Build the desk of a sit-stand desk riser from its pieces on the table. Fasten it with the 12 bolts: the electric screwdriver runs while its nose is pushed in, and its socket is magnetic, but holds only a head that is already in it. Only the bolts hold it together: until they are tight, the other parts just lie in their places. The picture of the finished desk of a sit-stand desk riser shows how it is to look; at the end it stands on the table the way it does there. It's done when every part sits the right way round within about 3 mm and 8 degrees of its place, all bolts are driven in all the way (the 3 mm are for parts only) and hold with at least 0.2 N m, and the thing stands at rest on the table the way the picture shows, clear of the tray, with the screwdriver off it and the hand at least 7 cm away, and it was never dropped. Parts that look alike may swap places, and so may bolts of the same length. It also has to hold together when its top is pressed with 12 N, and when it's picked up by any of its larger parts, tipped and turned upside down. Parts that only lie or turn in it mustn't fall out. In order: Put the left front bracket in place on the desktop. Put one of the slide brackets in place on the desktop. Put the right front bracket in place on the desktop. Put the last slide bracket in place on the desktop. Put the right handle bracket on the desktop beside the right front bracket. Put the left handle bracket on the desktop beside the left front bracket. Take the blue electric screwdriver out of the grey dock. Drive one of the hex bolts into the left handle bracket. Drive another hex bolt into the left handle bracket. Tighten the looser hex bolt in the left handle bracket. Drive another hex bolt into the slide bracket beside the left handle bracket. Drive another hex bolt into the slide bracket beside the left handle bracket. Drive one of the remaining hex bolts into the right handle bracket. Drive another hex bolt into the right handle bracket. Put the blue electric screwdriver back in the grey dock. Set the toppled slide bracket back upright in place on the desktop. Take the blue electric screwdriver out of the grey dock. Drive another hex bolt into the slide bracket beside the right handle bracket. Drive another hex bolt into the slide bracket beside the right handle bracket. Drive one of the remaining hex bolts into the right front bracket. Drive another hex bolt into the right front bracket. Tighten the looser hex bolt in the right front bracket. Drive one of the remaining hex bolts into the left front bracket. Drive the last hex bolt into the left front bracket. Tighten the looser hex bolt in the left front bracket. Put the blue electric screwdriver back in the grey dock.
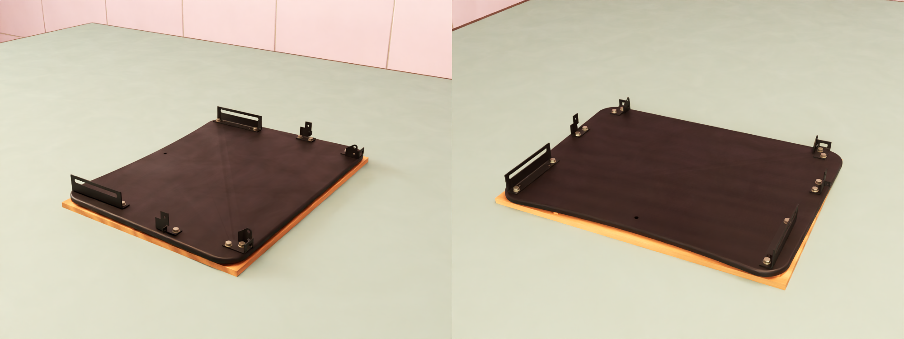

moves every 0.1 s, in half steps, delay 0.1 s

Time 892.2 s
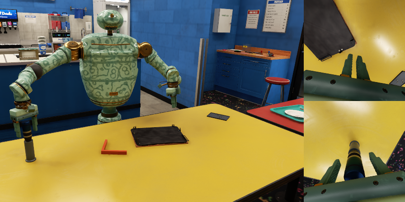C518 R361629516502600499451500413075e341570588 L541628627512599494546500589011e547600699

R501416502
R502418501
R500428500
R500454500
R500482500
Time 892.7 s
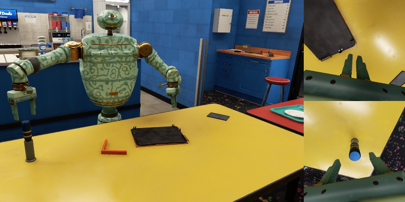C518 R361608516502600498451500413075e338562587 L541628628512599494546500589011e547600699

hold
hold
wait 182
L500500500
L501504489500496500500e506494490
L506510476499488498500e510490477
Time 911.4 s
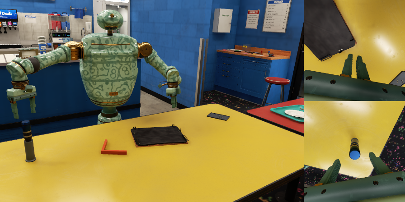C518 R361608516502600499451500413075e339561587 L541629627512599494546500589011e547600699

L510518454501478498500e507490457
L515524434501470496540
L520518420498464494540
L523510415498462494540
L526508410498460494539
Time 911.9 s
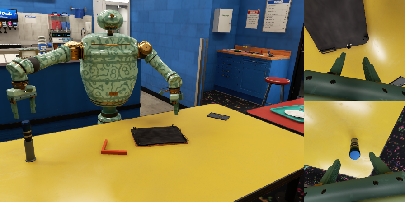C518 R361608516502600499451500413075e339561587 L546634611516599498522498598054e546599685

L526512410496460493500
L521526418496464493500
L516542427496470493500
L513556439496474493500
L511560449496480493500
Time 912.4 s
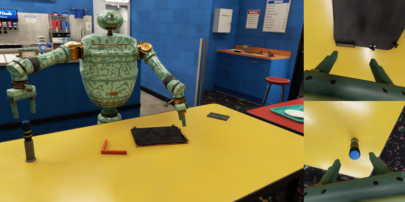C518 R361608516502600499451500413075e339561587 L552642588521598504488498599084e536597661

L510548466497486495500
L505530480497492497500
L502516491
hold
hold
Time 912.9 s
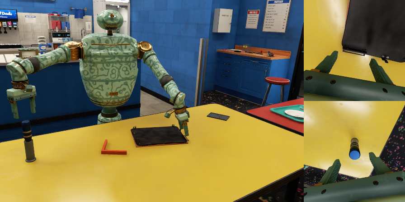C518 R361608516502600499451500413075e339561587 L554651581524597506478500598084e530594651

hold
hold
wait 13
L501502502
L502508501
L505516503
